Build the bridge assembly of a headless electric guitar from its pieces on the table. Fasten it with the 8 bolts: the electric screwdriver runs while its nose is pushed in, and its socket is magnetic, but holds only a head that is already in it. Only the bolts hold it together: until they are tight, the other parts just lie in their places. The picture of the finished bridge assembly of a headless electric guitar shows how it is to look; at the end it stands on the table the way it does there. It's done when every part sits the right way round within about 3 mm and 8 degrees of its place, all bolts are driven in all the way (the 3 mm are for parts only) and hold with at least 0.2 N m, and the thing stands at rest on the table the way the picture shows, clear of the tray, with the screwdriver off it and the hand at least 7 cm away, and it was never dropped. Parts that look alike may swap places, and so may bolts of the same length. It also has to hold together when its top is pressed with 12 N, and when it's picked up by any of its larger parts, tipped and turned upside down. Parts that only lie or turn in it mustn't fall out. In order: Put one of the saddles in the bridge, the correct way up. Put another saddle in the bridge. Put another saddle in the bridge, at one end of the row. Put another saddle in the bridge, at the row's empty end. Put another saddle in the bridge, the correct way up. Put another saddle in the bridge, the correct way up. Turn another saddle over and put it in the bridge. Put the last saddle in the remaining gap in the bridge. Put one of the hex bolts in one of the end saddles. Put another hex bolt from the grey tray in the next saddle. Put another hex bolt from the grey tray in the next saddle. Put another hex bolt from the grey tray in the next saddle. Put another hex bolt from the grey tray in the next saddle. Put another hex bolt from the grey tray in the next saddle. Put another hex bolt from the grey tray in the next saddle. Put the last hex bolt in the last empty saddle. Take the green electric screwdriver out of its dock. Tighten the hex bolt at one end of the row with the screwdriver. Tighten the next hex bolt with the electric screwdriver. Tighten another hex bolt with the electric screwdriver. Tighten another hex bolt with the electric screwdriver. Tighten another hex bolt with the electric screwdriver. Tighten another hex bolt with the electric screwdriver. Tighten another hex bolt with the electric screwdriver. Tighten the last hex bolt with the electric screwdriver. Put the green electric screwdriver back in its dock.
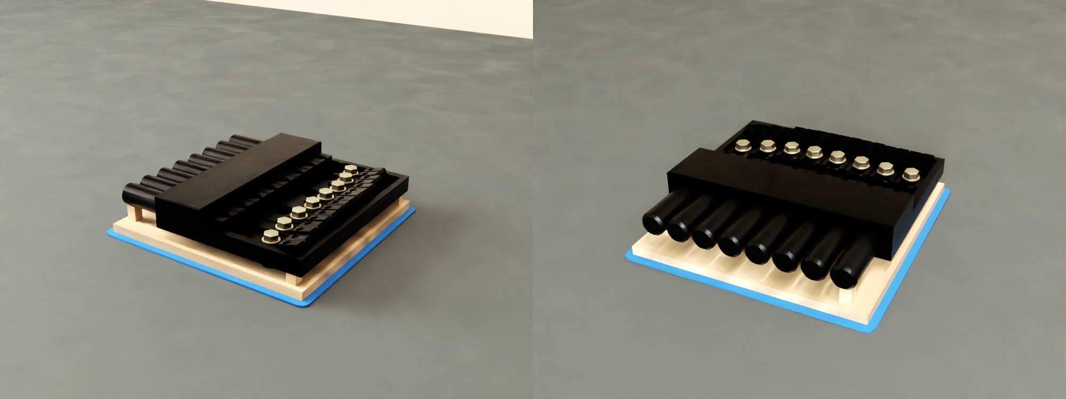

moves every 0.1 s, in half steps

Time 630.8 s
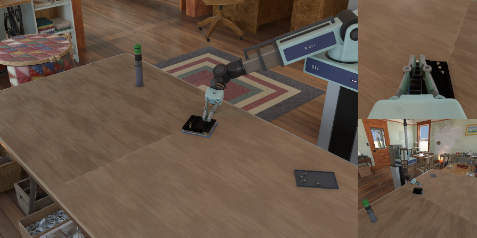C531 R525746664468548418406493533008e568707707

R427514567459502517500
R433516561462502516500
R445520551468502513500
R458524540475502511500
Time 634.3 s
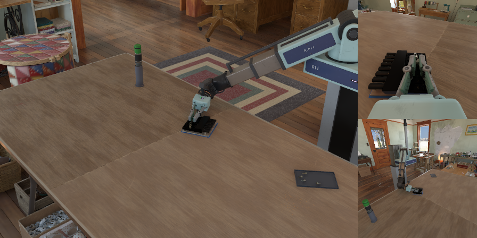C531 R512755676463520409407491535008e554731725

R500504500
hold
hold
R500502500
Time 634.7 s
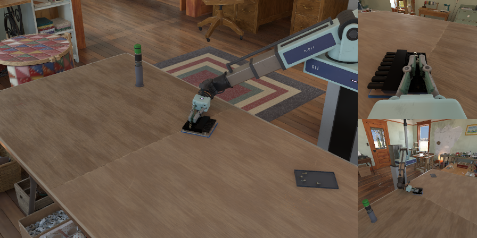C531 R512755676463520409407491535008e554731725

hold
hold
hold
hold
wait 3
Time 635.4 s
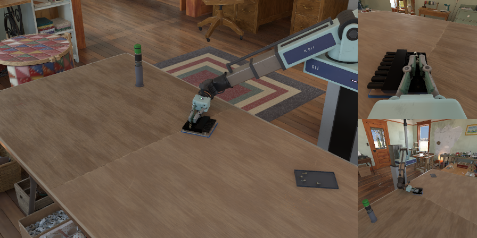C531 R512755676463520409407491536008e554732725

hold
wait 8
R500500500500500500505
hold
hold
